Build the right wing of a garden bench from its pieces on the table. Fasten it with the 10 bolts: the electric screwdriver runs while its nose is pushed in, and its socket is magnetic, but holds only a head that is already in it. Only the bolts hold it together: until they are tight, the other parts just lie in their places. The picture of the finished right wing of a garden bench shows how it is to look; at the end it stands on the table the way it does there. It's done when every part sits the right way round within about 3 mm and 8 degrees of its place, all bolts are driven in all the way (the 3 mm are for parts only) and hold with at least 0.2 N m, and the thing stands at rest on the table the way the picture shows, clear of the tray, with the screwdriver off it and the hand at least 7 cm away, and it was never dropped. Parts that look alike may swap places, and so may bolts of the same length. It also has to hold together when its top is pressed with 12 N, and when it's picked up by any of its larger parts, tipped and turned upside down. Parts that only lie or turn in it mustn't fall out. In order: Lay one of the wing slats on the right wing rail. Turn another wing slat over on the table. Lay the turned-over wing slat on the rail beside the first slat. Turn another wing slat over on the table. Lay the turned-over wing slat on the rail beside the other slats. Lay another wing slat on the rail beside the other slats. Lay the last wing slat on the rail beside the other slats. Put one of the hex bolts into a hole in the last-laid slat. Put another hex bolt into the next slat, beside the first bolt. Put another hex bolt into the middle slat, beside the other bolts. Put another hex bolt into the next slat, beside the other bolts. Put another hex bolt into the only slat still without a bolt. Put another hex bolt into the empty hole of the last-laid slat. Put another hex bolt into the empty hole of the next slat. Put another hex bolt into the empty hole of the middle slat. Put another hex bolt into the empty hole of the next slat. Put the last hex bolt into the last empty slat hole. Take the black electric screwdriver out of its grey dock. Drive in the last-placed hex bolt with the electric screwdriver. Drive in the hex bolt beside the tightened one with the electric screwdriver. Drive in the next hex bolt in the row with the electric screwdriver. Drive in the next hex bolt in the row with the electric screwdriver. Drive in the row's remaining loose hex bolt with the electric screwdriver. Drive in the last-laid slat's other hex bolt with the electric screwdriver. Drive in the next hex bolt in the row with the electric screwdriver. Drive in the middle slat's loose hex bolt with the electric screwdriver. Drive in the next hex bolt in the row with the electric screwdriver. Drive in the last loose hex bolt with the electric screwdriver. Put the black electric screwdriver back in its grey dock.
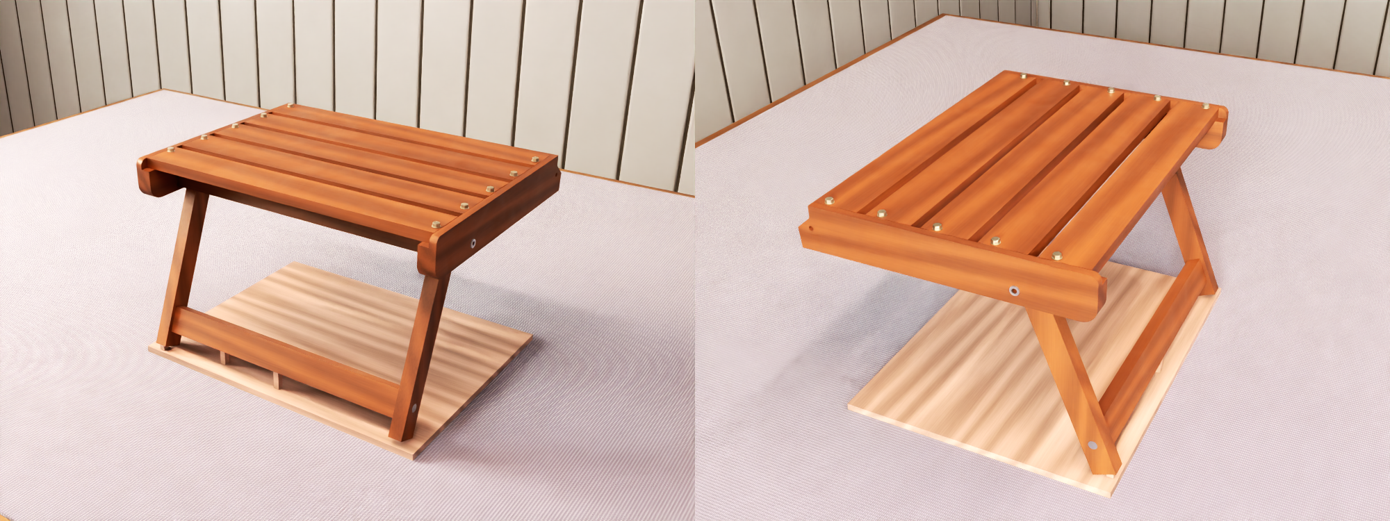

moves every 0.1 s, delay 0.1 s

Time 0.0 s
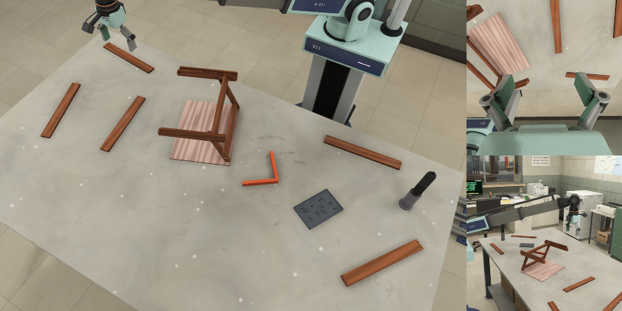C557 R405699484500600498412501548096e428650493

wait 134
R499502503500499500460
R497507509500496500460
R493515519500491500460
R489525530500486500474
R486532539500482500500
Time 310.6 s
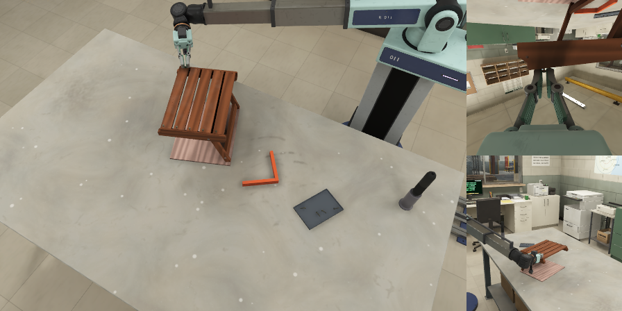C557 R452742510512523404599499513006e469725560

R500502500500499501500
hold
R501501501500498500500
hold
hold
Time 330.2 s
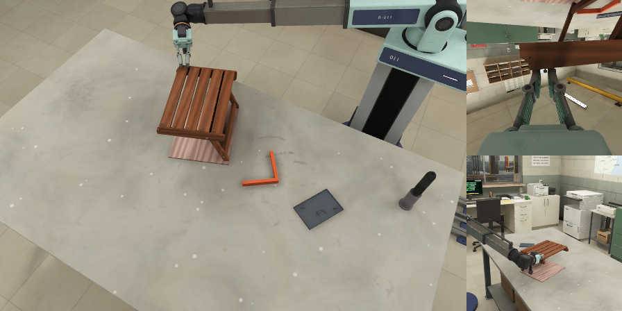C557 R451742511510523403599500510012e470725561

R522479479505498506500
R532481467508497510500
R539485460510496512500
R542488457511495513500
R542491456511494514500
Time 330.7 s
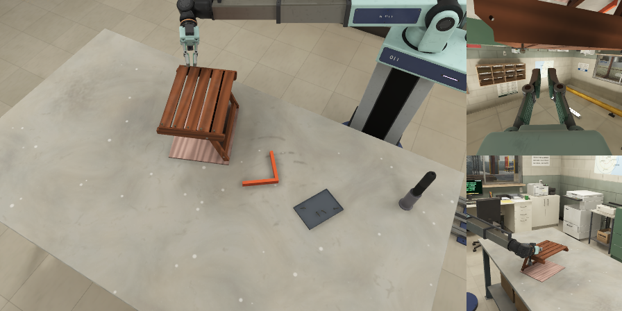C557 R461734501510533406599509514012e480713550

R542495457511493514500
R543497458511493513500
R542501458512493513500
R541503456512492513500
R540506455512491513500
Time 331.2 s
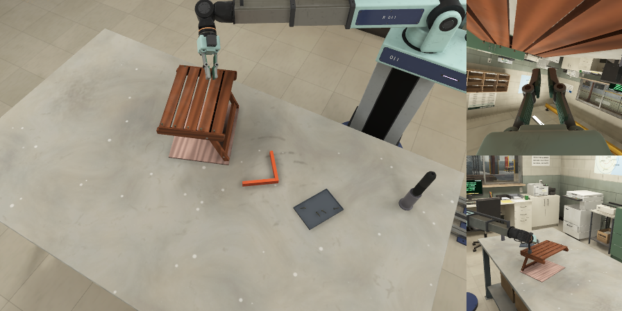C557 R480732481510551414593526527012e500701528

R540509454512491513500
R541512455512491513500
R541514456512490513500
R540516456511489512500
R538517456511489512500
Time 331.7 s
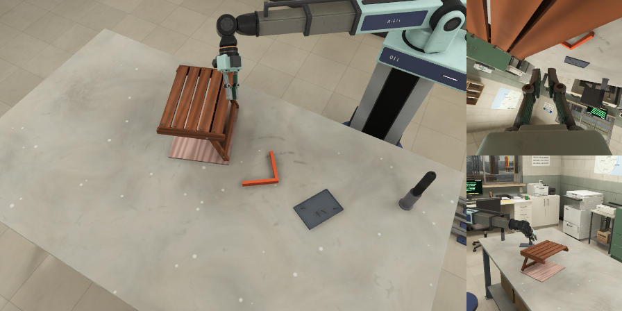C557 R498736461509568427581537545012e519697504

R537519456512489512500
R537520457512488512500
R537521457512488511500
R536523457512487511500
R536525457512487510500
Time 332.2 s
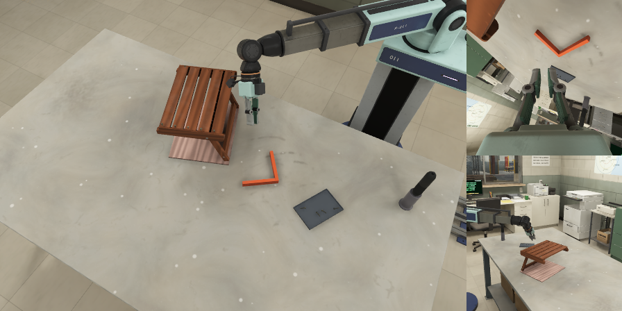C557 R515745441507582442564541565012e536698480

R536527458512486510500
R535527458513486509500
R535526457513486509500
R534526456513485508500
R534526457513485508500
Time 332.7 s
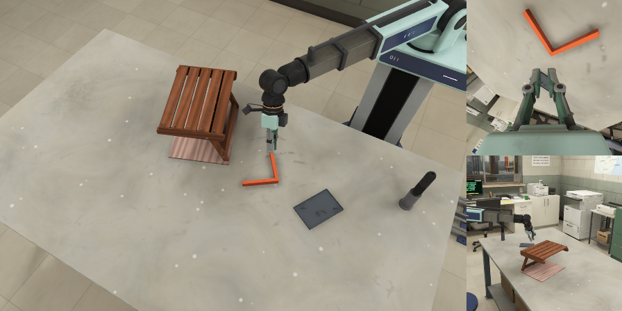C557 R532757421504592461542534584012e552703455

R534526458513485507500
R534527458513485507500
R534528458513484506500
R534529458513484505500
R533529460513485504500
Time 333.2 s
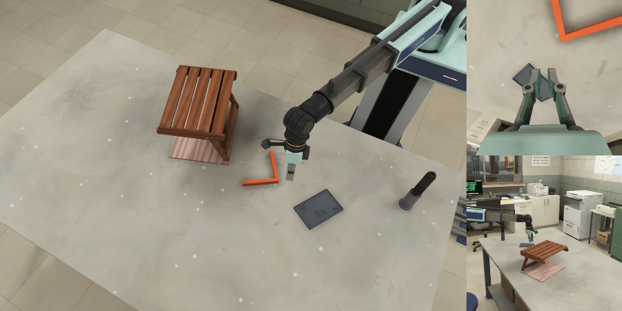C557 R547769402500598481517519597012e567711428

R532529462512486503500
R526528469510489502500
R520527477507491502500
R511524487504495501500
R505518493
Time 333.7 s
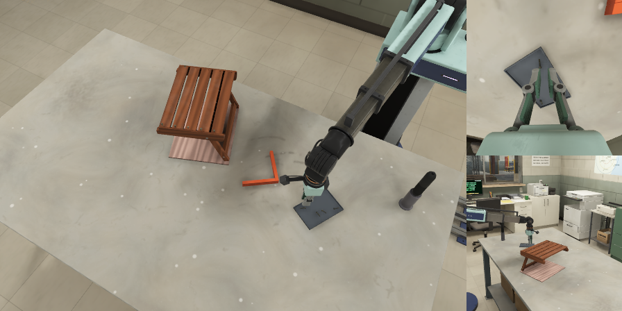C557 R560783386497600498496502600012e578721406

R501511498
hold
R500501500
hold
hold
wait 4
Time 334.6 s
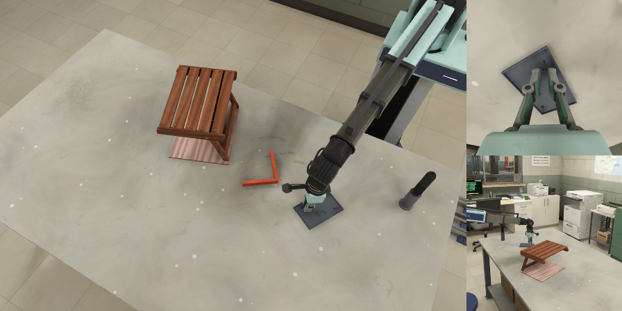C557 R562787385496600499494501600012e580726403

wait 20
R500502500
R500505500501499500500
R499507500
R499507500
R499505501
R500503501
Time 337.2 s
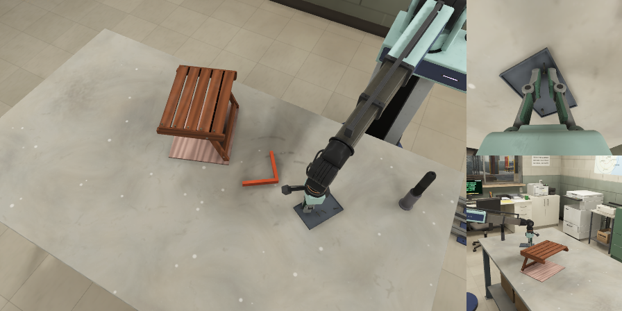C557 R561790385496600500493500600012e579727403

hold
R500501500500500500497
hold
hold
hold
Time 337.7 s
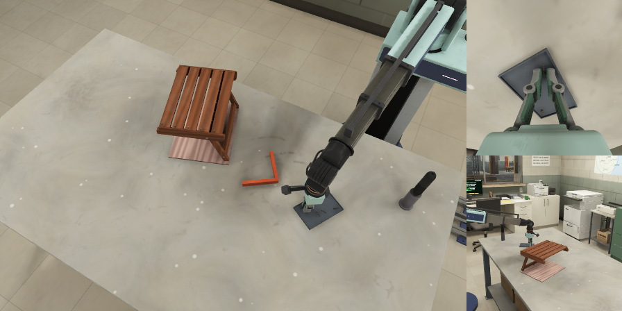C557 R561790385496600500493500600008e579728403

R500501500500500500495
hold
hold
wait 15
R500500500
R500494500
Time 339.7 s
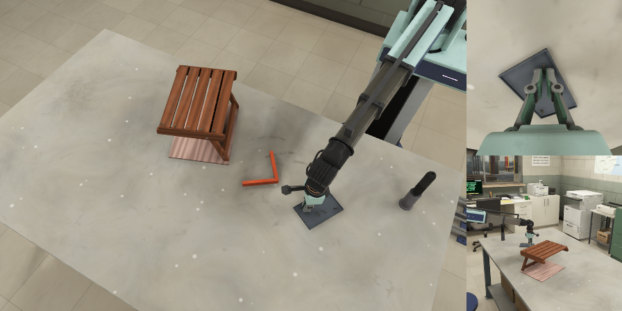C557 R561790385496600500493500600006e579728403

R500485501499501500500
R494474509497504499500
R485466520493507498500
R477463531490511497500
R473464539487513497500
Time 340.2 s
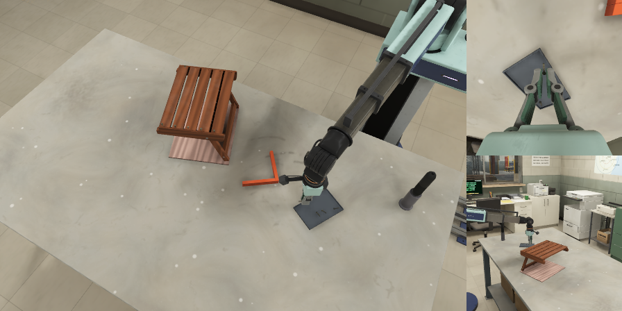C557 R558781389498600495499505600006e577721408

R471467542486515496500
R470469544486515496500
R468471544486516495500
R467472544486515494500
R467472544486515493500
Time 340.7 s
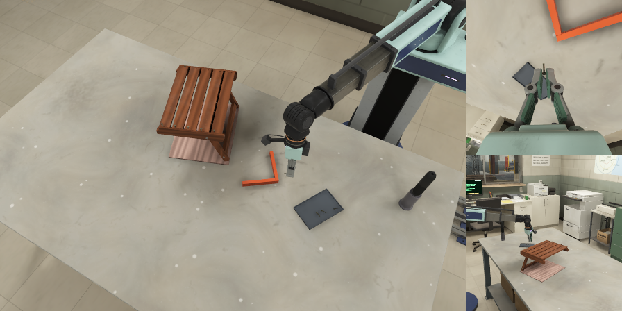C557 R545766408501597474523525594006e566709435

R468472545486515492500
R468472546486515492500
R468471546486515491500
R468472546486514490500
R469473547486514490500
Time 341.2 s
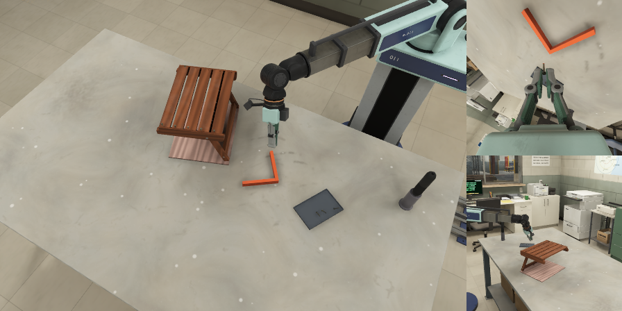C557 R530752429504588453548540578006e552702463

R468474546486514489500
R467474545487513489500
R465476545487512488500
R464477545487512487500
R463479545487512487500
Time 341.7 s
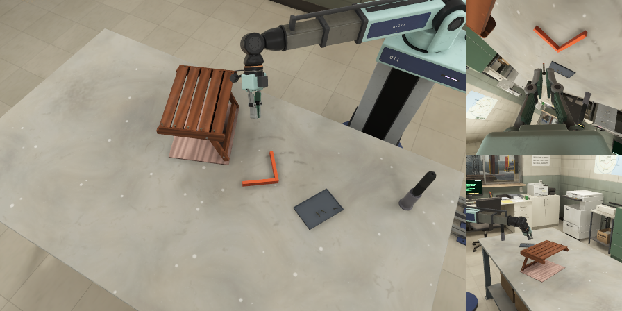C557 R515741450507575434569544557006e537697489

R463482545487512486500
R462485547487511486500
R461487548487510485500
R459489548488509485500
R458492547488509485500
